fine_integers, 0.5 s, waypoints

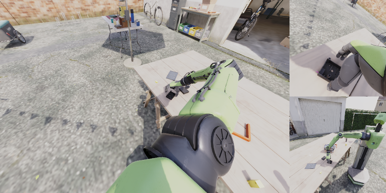R 305 -630 41, -2 11 -99, 99 10 -1, 78, tips 15 0 125, 23 93 126, 7 93 125, -10 41 66. Base. Head -48 50. Camera 102 -58 662, 43 -48 -77, -74 -67 0
30515,-63019,4092,-20398,-22638,-1014,7815,1523,18,12452,2345,9344,12580,656,9323,12512,-1033,4061,6562,0,0,0,-8376,8710

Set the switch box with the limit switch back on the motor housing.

30424,-63160,1470,-21724,-22715,-198,7842,1453,0,12464,2343,9362,12578,654,9341,12513,-1033,4061,6571,-5,0,5,-8361,8719
